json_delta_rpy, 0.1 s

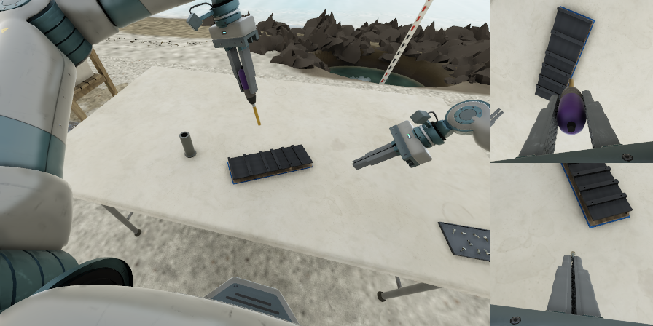R 601 -247 852, -2 59 -80, 100 4 0, 2. L 650 138 1044, 0 -30 -95, 52 81 -26, 33. Base. Head 14 50. Camera 131 18 1330, 62 16 -77, 24 -97 0

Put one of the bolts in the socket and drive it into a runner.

{"right": {"position": {"x": 8.9, "y": 20.3, "z": 2.3}, "rotation": {"roll": 2.3, "pitch": 0.3, "yaw": 0.1}, "grip": 0.00}, "left": {"position": {"x": 3.6, "y": -15.1, "z": 0.1}, "rotation": {"roll": -1.3, "pitch": 1.0, "yaw": 3.8}, "grip": 0.00}}
